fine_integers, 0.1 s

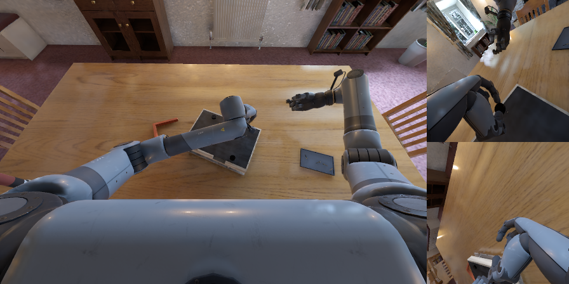R 602 -354 141, 0 100 0, 34 0 -94, 18, tips 17 23 107, 26 70 109, 6 44 75, -13 40 66. L 500 -147 93, 3 -2 -100, -74 67 -3, 8, tips 17 -28 108, 25 -61 109, 6 -44 71, -13 -41 63. Base. Head 0 62. Camera 114 0 649, 47 0 -88, 0 -100 0
60165,-35356,14119,-15539,-2771,-2728,1768,1711,2264,10710,2607,6999,10907,560,4364,7482,-1314,4047,6621,49968,-14677,9317,-12717,28533,-443,800,1744,-2785,10812,2518,-6055,10897,560,-4416,7080,-1322,-4063,6295,0,0,0,2,10858

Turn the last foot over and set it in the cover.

60163,-35360,14120,-15553,-2774,-2715,1736,1719,2257,10711,2647,6962,10902,560,4374,7418,-1320,4047,6631,49835,-14765,7972,-12713,28536,-459,622,1808,-2818,10787,2519,-5785,10762,560,-4416,7180,-1316,-4058,6350,-8,0,3,6,10858
